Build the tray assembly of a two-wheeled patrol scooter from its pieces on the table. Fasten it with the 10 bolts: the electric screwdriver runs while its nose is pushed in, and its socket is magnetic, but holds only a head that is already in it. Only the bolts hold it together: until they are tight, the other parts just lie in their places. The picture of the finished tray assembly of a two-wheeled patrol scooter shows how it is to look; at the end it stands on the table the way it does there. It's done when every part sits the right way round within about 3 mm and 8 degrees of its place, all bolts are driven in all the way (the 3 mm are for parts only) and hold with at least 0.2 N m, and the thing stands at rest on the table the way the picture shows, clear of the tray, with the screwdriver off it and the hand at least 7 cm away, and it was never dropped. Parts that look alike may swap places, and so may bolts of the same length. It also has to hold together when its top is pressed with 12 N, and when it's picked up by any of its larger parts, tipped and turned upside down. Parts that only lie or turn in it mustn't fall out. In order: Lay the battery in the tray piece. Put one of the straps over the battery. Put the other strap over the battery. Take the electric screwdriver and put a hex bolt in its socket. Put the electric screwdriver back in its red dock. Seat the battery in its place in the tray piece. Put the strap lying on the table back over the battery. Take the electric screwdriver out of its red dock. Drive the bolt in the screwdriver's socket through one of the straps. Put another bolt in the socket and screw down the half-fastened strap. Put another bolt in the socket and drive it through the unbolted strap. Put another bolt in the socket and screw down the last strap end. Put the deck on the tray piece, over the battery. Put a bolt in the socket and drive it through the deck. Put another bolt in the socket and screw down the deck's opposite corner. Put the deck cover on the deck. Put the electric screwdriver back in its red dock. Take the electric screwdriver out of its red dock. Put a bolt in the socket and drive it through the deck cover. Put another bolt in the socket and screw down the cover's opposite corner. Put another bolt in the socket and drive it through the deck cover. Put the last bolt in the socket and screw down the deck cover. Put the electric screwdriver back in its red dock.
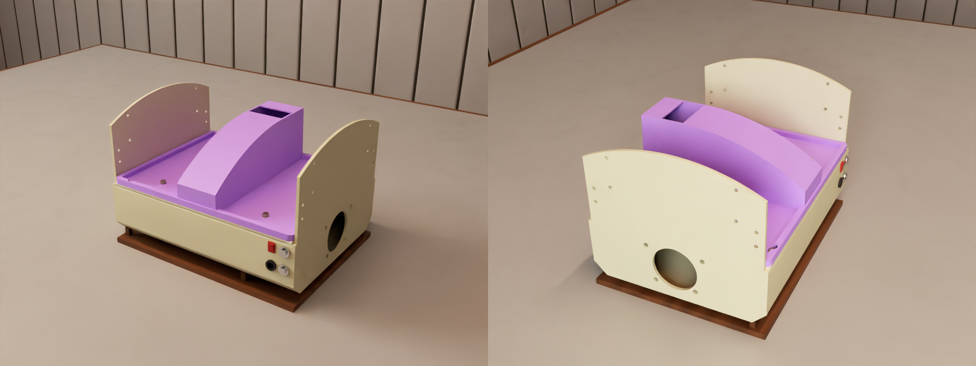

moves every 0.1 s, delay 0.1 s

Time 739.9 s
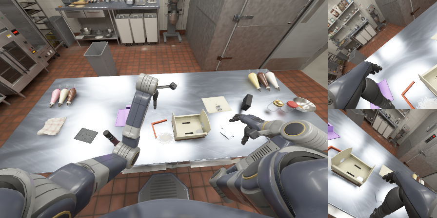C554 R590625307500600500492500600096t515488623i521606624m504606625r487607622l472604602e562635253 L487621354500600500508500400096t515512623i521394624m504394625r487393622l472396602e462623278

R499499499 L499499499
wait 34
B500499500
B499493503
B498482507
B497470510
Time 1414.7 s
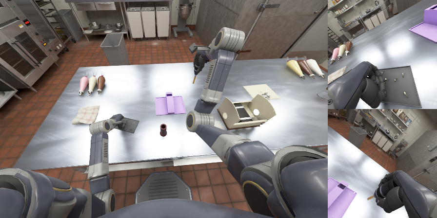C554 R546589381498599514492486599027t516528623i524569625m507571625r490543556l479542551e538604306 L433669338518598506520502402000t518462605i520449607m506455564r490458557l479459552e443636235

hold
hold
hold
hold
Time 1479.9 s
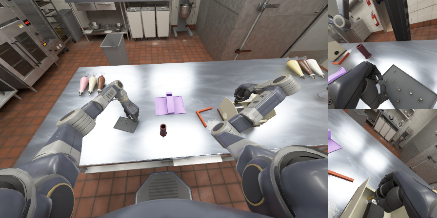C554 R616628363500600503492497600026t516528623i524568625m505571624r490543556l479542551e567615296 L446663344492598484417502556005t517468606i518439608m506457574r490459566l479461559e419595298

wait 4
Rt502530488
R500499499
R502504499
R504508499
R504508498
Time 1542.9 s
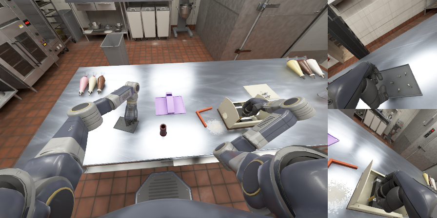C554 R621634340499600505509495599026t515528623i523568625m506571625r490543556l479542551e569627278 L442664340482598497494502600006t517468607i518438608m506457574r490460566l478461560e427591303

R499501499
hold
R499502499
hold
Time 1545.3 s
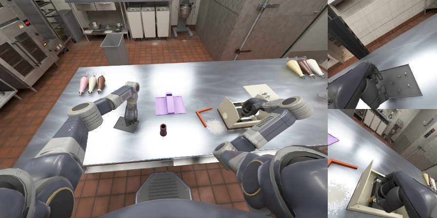C554 R620634341499600505509496600026t515528623i524568625m506571625r490543556l479542551e569627278 L442664340482598497494502600006t517468607i518438608m506457574r490460566l478461560e427591303

Rt503529488
R499498498
R500498496
R500498497
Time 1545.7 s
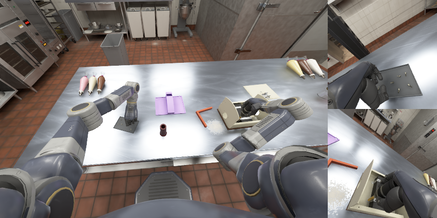C554 R620635341499600505509495600026t515529623i524568625m507571625r490543556l479542551e569627277 L442664340482598497494502600006t517468607i518438608m506457574r490460566l478461560e427591303

hold
hold
hold
hold
hold
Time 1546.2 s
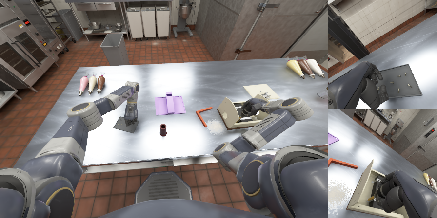C554 R621635341499600505509495599026t515529623i524568625m507571625r490543556l479542551e569627277 L442664340482598497494502600006t517468607i518438608m506457574r490460566l478461560e427591303

Rt504529488
hold
hold
hold
hold
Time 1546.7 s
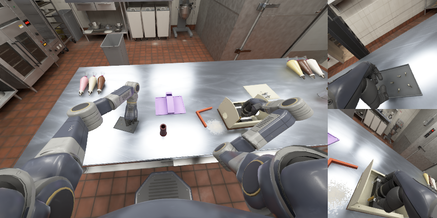C554 R621635341499600505509495599026t516529623i524568625m507571625r490543556l479542551e569627277 L442664340482598497494502600006t517468607i518438608m506457574r490460566l478461560e427591303

hold
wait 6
R499502499
R499506499500500499500
R499508499
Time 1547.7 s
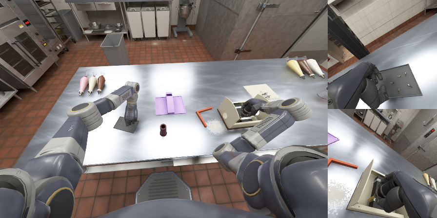C554 R621636341500600505509495599026t516529623i524568625m507571625r490543556l479542551e569628277 L442664340482598497494502600006t517468607i518438608m506457574r490460566l478461560e427591303

R499508499
hold
hold
R500506498t502529488
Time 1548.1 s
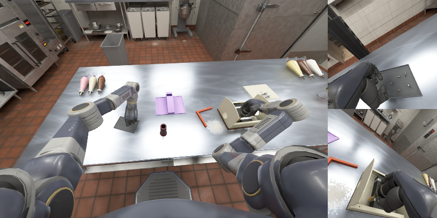C554 R621637341500600505509495599026t516529623i524568625m507571625r490543556l479542551e569628277 L442664341482598497494502600006t517468607i518438608m506457574r490460566l478461560e428591304

R500506498
hold
R500507499
hold
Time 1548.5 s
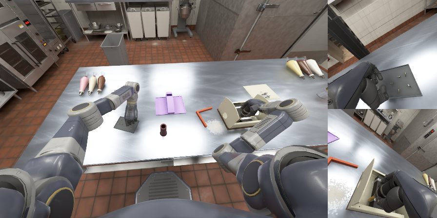C554 R621637341501600506509494599026t516528623i524567625m507571625r490543556l479542551e569628277 L442664341482598497494502600006t517468607i518438608m506457574r490460566l478461560e428591304

R500507498
hold
hold
hold
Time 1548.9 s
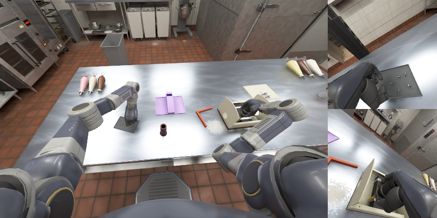C554 R621637341501600506509494599026t516528623i524567625m507571625r490543556l479542551e569628277 L442664341482598497494502600006t517468607i518438608m506457574r490460566l478461560e428591304

R500507498
hold
hold
R500507499
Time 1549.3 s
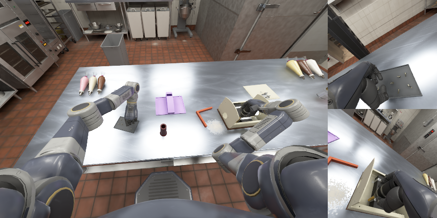C554 R621637341501600506509494599026t516529623i524567625m507571625r490543556l479542551e568628277 L442664341482598497494502600006t517468607i518438608m506457574r490460566l478461560e428591304

hold
R500507498
hold
R500508498
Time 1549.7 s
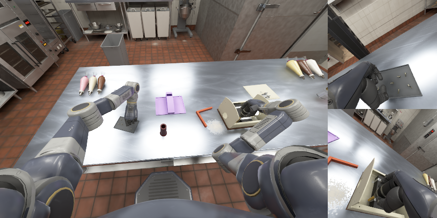C554 R621637341501600506509494599026t516528623i524567625m507571625r490543556l479542551e568628276 L442664341482598497494502600006t517468607i518438608m506457574r490460566l478461560e428591304

hold
R500507498
hold
hold
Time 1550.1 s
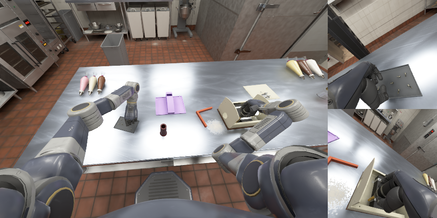C554 R621637341501600506509494599026t516529623i524567625m507571625r490543556l479542551e568628276 L442664341482598497494502600006t517468607i518438608m506457574r490460566l478461560e428591304

hold
R500507498
hold
hold
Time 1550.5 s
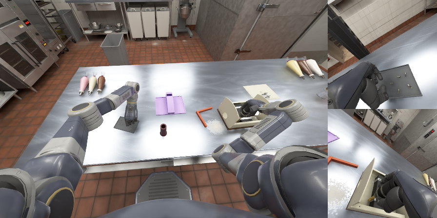C554 R621637341500600506509494599026t516529623i524567625m507571625r490543556l479542551e568628276 L442664341482598497494502600006t517468607i518438608m506457574r490460566l478461560e428591304

R500507499
Ri497488496
R500507498t509530489i497490497m498481493
Rt511530489i497491497
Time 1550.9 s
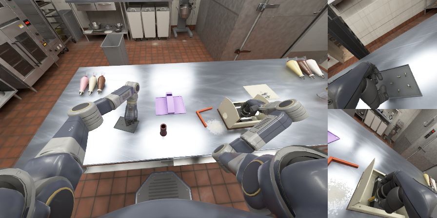C554 R621637342500600506508494600026t513528623i524567625m507571625r490543556l479542551e569628276 L442664341482598497494502600006t517468607i518438608m506457574r490460566l478461560e428591304

Rt507530489i498489497m499482493
hold
Ri498488496
Rt503529488
hold
R500507498
